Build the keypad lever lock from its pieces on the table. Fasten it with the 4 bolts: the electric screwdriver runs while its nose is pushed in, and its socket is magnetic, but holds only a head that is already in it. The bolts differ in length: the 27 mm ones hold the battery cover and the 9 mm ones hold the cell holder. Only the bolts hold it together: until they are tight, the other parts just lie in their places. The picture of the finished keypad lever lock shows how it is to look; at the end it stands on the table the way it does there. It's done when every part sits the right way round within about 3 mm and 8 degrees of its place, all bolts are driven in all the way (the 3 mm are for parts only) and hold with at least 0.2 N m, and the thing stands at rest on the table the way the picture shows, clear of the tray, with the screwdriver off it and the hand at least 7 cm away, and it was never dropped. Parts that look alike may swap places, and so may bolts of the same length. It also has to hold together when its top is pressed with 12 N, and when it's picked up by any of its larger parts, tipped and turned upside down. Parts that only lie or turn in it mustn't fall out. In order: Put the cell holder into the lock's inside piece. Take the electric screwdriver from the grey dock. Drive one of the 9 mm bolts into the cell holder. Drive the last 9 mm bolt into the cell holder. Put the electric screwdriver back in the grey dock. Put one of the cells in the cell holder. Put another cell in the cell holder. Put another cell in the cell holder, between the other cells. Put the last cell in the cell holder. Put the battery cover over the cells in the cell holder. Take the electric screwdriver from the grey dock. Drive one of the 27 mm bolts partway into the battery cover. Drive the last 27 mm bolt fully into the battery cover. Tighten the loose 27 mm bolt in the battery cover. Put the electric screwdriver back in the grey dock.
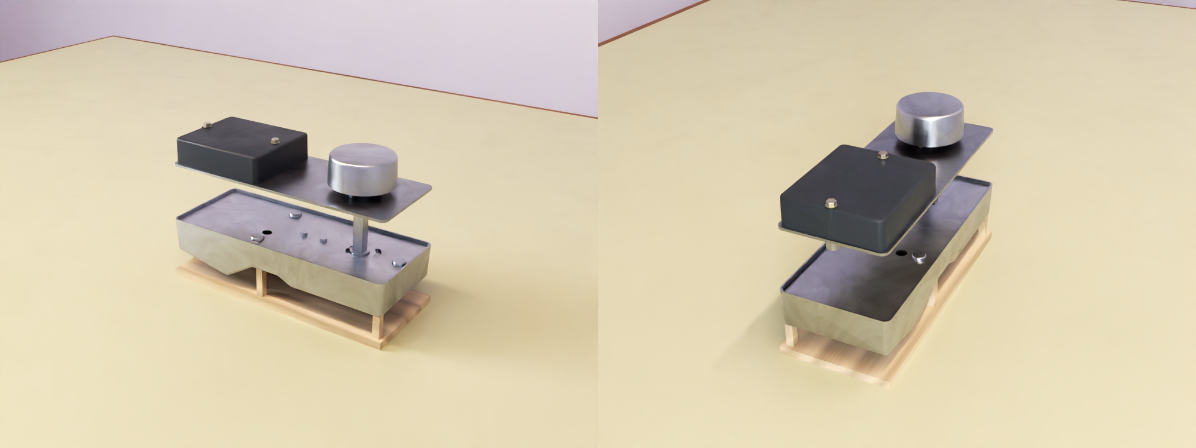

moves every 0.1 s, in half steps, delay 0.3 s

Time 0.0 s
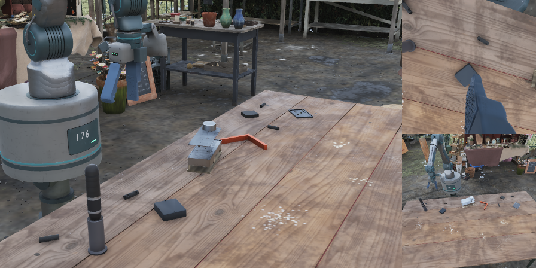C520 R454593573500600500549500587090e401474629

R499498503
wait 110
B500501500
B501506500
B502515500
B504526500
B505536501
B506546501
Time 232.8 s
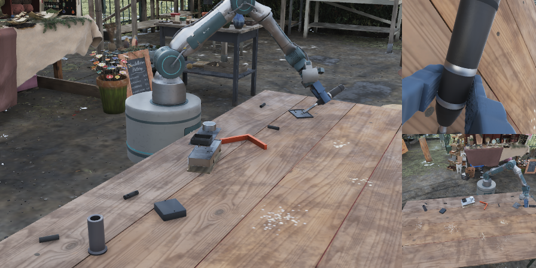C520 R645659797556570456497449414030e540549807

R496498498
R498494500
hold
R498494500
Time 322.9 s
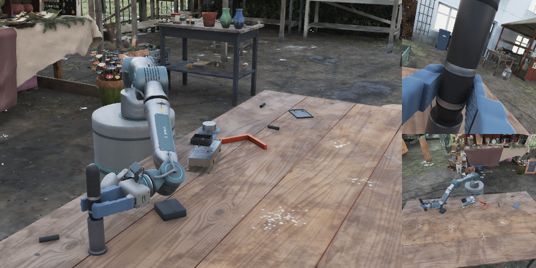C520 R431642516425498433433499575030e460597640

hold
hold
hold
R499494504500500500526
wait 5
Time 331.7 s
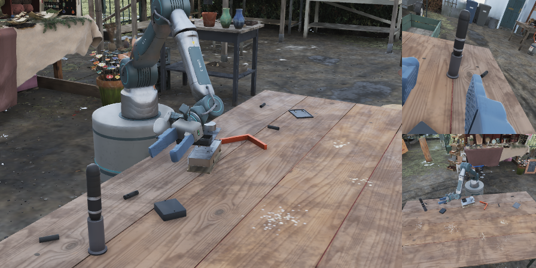C520 R470630574442529424421505562060e474539679

R560498598508490482497
R561502600507490484507
R559504599507488484500
R562502600509488482500
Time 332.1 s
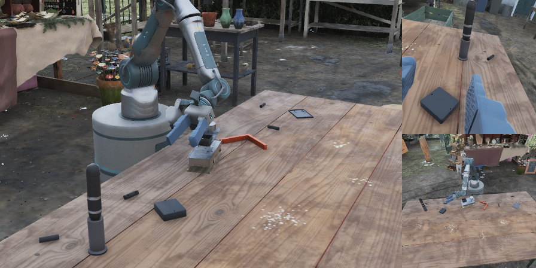C520 R483628596453540421418512556063e475530693

R562498599509488482500
R564500597509488483500
R564506595509488483500
R563510593510488483500
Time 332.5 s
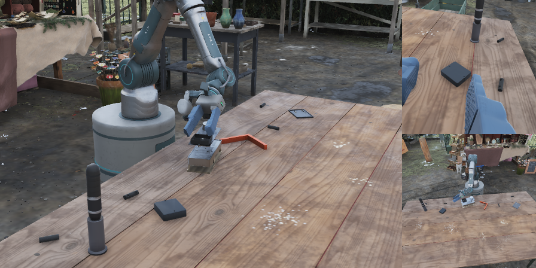C520 R494629613463547420415518550060e474524706

R562510594510486483504
R562508593510486483500
R563506595509486482500
R566506598511486481500
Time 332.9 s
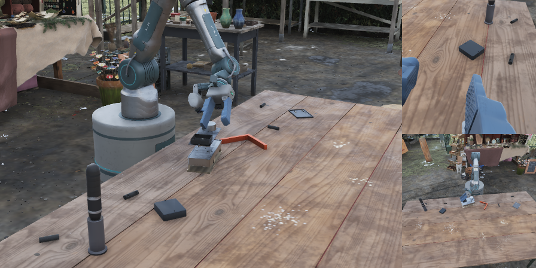C520 R507630632475555420414525544060e473520717

R567508602512486482497
R565508603513486483500
R564510601513486483500
R563510600513486483500
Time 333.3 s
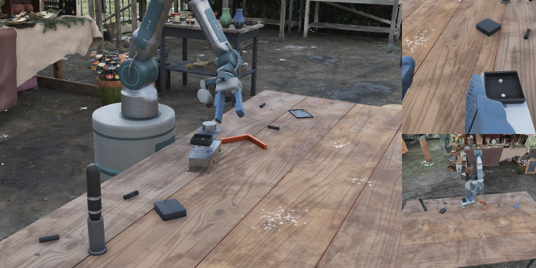C520 R521632654492563422414534537063e471518725

R561510601514488483500
R561512601515488485500
R563518600515488485500
R564522598515490486500
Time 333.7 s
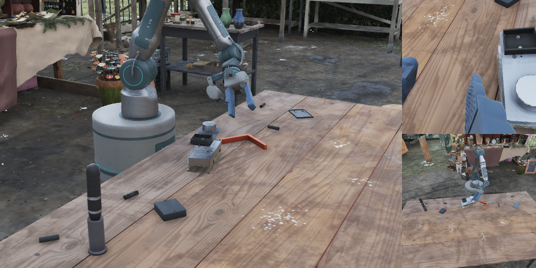C520 R532634671504568427414540532061e471517732

R563524594516490488500
R559522594518492487500
R556520596518492487500
R553526599517494488500
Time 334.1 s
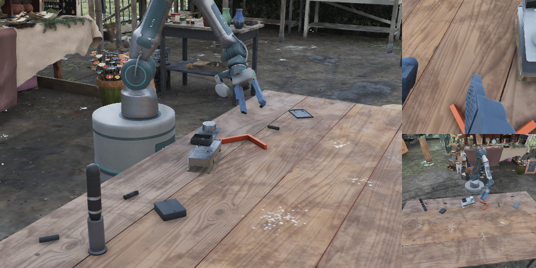C520 R545638691516573434416545530061e474518738

R553536599518494490500
R552540595516496491500
R550540592518496491500
R549540592519498493500
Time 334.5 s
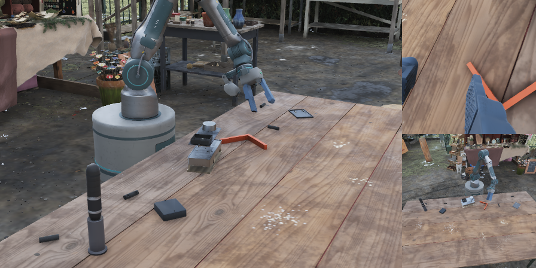C520 R556643711524578443418548532061e480521743

R546542589517498493500
R541548578515498494500
R533556562511498496500
R520552535507500497500
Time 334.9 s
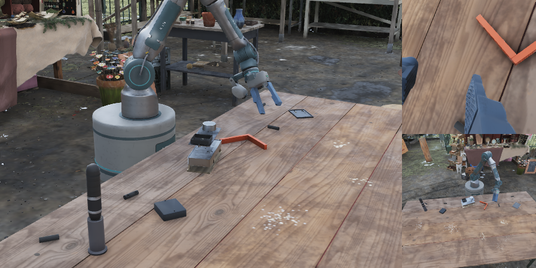C520 R566652729528583452420548536061e489526750

R506542515
R499522503
R497508499
hold
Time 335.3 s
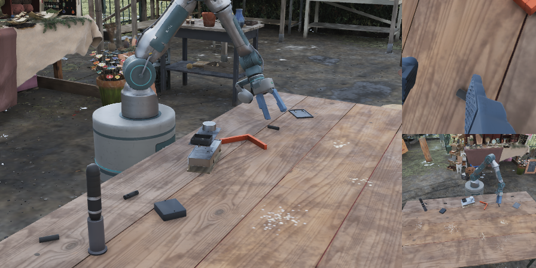C520 R572663740530585456421548539061e497532754

hold
hold
hold
hold
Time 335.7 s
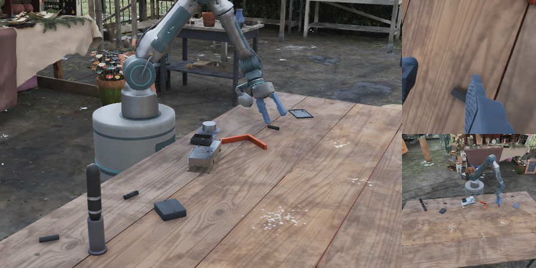C520 R572665740531585457421548539061e498533754

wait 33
R498498501503500501500
R503498501508500505500
R510498503514502509500
R513498506522502513500
R514500507526502517500
R515500509529502518500
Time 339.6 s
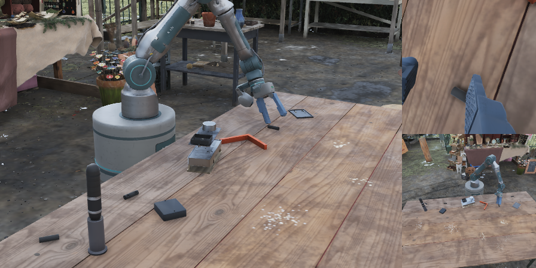C520 R573665740527588461420543542061e498533753

R515502509529504520500
R514502511529504520500
R512500512529502519500
R511500512529502516500
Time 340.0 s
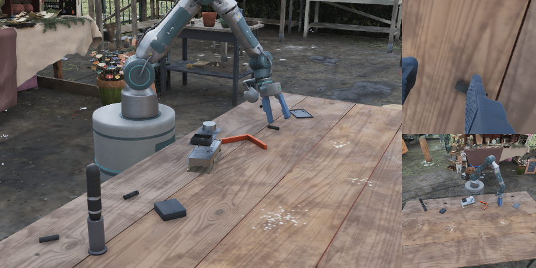C520 R576666742517596476417527549061e501534747

R509504509524502514500
R506510506515502510500
R499510503508500505500
R498504501504500502500
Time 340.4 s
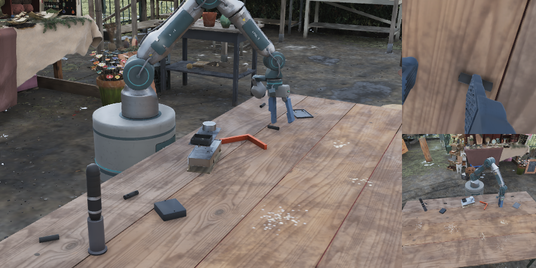C520 R579667744504600495416506554061e506538743

hold
hold
hold
hold
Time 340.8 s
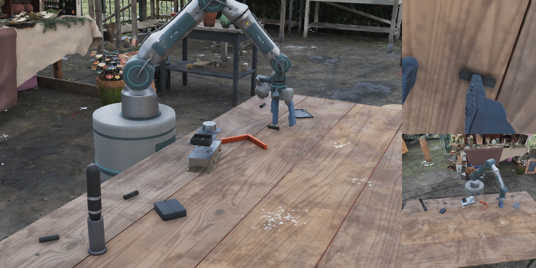C520 R579669745500600500416499554061e508540742

hold
R496498498
R493498497
R491498497
R493500497
R496502498
R499502498
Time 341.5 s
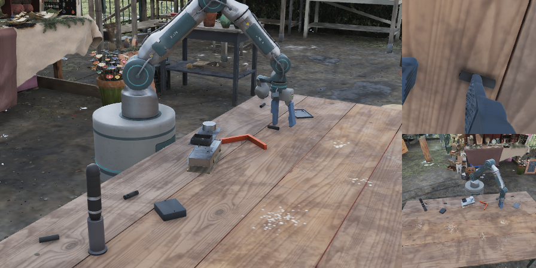C520 R579669744500600500416500554061e508540741

R499502498
R499502498499500498500
hold
R498500501
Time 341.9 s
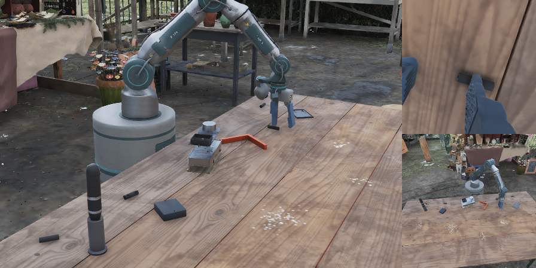C520 R579670744500600500416500554061e508540741

R500500500
R500502500
R497498499
hold
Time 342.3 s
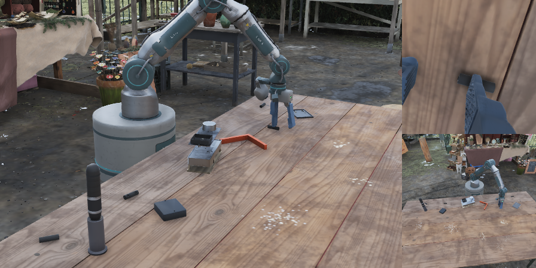C520 R579670744500600500416500554061e508541741

hold
hold
hold
hold
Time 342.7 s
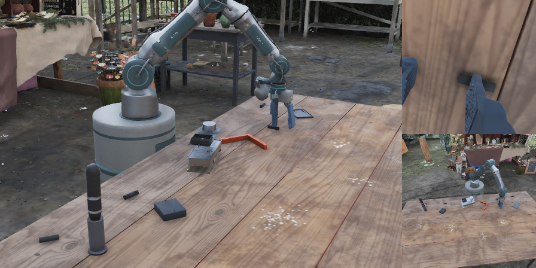C520 R579670744500600500416500554061e508540741

hold
hold
R499498498
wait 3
R497500499
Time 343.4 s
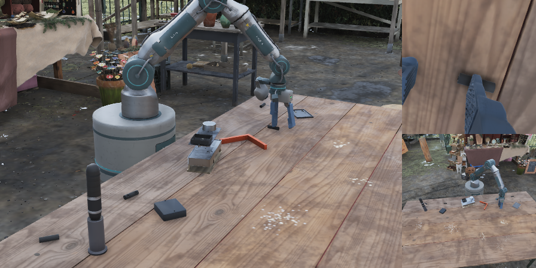C520 R579670744500600500416500554061e508541741

R496500498
R494500494
R493500493
R493500493
R494500494
R494500494
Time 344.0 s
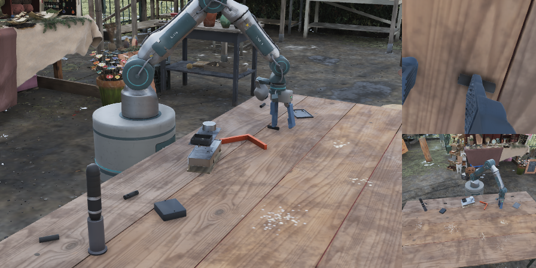C520 R578670743500600500416500554061e508540741

hold
hold
hold
hold
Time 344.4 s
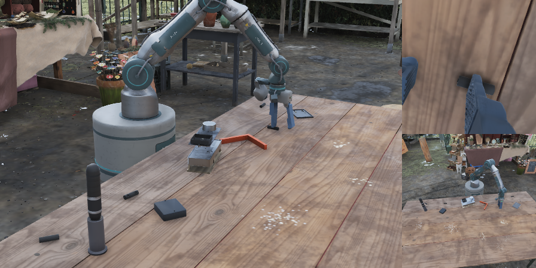C520 R578670742500600500416500555061e508540740

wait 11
R497490499
R497476499
R491470501496500498500
R482476502488500493500
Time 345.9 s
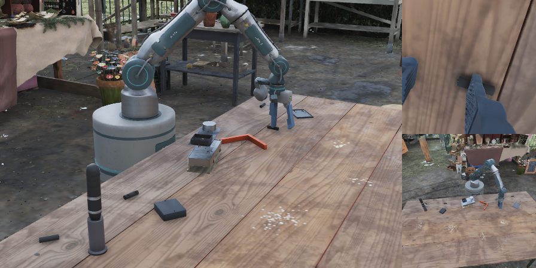C520 R578670742500600500416500555061e508540740

R469488503477498491500
R460494504470496486500
R454498504466496483500
R455496505468496484500
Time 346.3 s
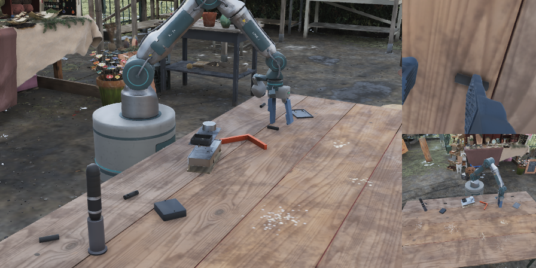C520 R574666742505599490416510553061e503536743

R462496502471496488500
R474496502478498491500
R483498501486500493500
hold
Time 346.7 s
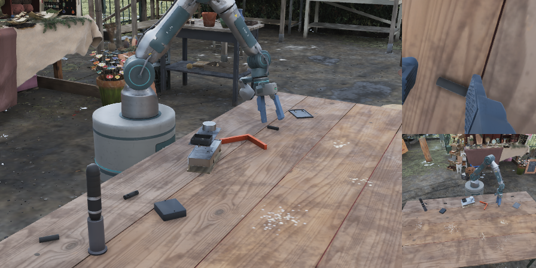C520 R566666743515595471416528547061e497531750

hold
hold
hold
R497498499
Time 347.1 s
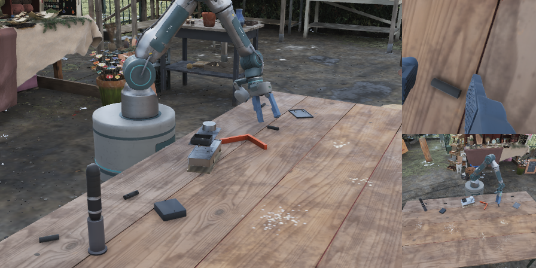C520 R564666744518592465417533545061e496531753

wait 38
R500498500506500504500
R503500503510502508500
R509502505517504514500
R513504509522506518500
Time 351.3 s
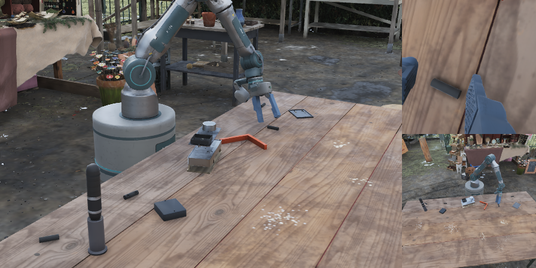C520 R564666744517593466417532546061e496531752

R513506509524506522500
R512506510526506523503
R509506509527506524503
R510504508527506521503
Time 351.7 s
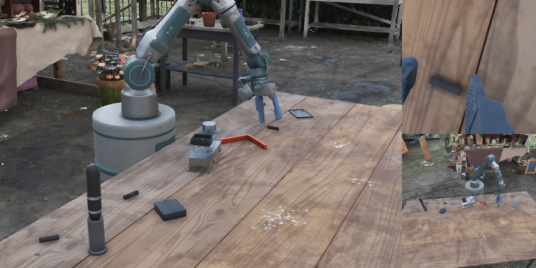C520 R567667745506597477416518551061e500534749

R510504508524506518495
R507504507520506515500
R504508505511504509500
R498512501505502504506
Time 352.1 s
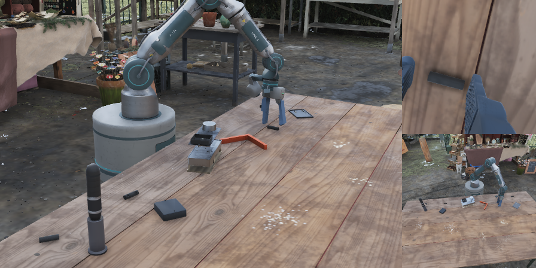C520 R569669747490599495417495556064e507539744

R497508500
hold
hold
hold
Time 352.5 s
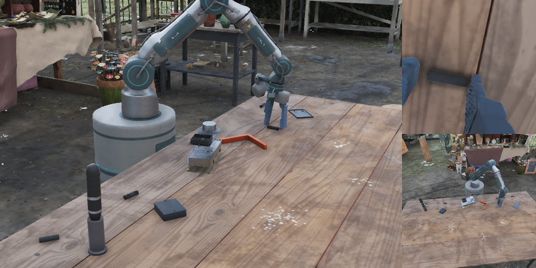C520 R570671748484599503419485557060e510542742

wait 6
R497496500500500500492
R500496500
R502498499500500500484
R502498499
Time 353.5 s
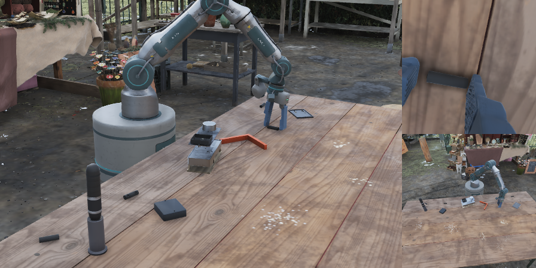C520 R570671748484599502419486557051e510542742

R499498498500500500492
hold
hold
hold
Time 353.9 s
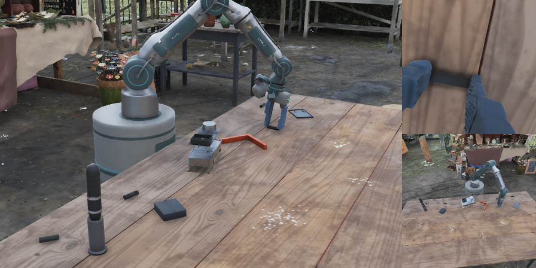C520 R571671747484599502419485557047e511543742

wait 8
R497486500
R496466498
R490450487500502500500
R476446473500506500500
R461448452500512500500
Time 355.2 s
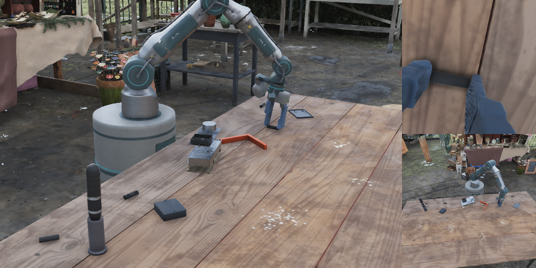C520 R571668747484599502419485557046e509541742

R450450433500518500500
R442454421499522498500
R439454417499524499500
R437456415497526500500
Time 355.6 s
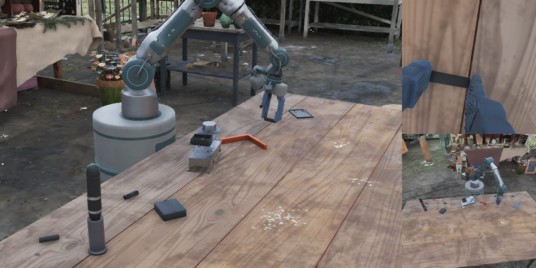C520 R564658739484599504424486563046e500533738

R432458414497526500500
R431464414497528500500
R432466414497530498500
R435470414497530498500
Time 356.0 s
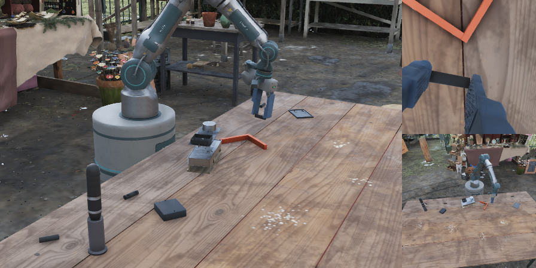C520 R552650722487599506436487576046e488525730

R435472414497530498500
R436472413496532498500
R434472411495534497500
R433472410493534495500
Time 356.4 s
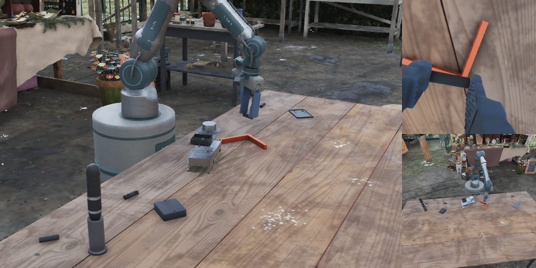C520 R539644705490599507453489588046e475519725

R430474413493534496500
R431476412493534496500
R434478411495534497500
R436480410494536497500
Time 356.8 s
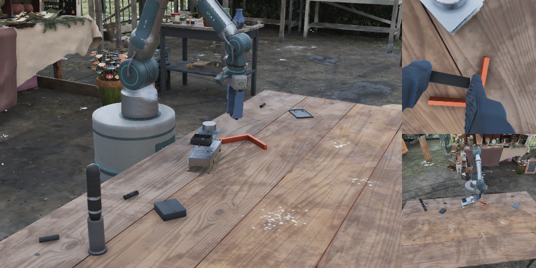C520 R523638685496600506478493597046e464516722

R437482409492536497500
R436484409492534498500
R437490409492534498500
R442502418494530498500
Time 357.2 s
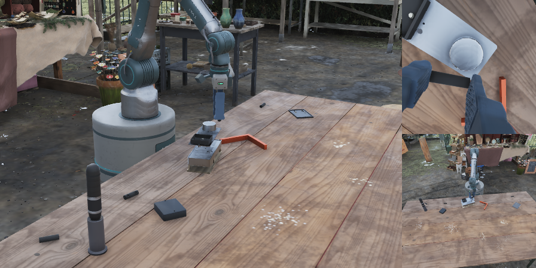C520 R512635669500600504500496600047e456515720

R451518434496526500500
R468530459496516501500
R486538481
R497530497498502500500
